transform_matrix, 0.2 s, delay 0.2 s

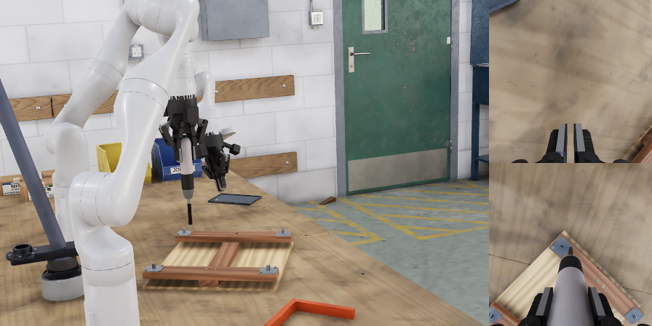R 340 182 250, 0 1 -100, 97 26 0, 32. L 496 408 100, 4 -43 -90, 31 -85 42, 6. Camera -75 -1509 584, 31 93 -21, 94 -33 -5
right matrix: -0.258 0.966 -0.001 0.340 0.966 0.258 0.009 0.182 0.009 0.002 -1.000 0.250; gripper: 0.032
left matrix: 0.949 0.312 0.044 0.496 0.300 -0.853 -0.427 0.408 -0.095 0.418 -0.903 0.100; gripper: 0.006

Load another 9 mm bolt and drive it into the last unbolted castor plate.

right matrix: -0.257 0.966 -0.001 0.340 0.966 0.257 0.010 0.182 0.010 0.002 -1.000 0.250; gripper: 0.000
left matrix: 0.731 0.680 0.061 0.515 0.649 -0.664 -0.372 0.436 -0.212 0.311 -0.926 0.095; gripper: 0.008
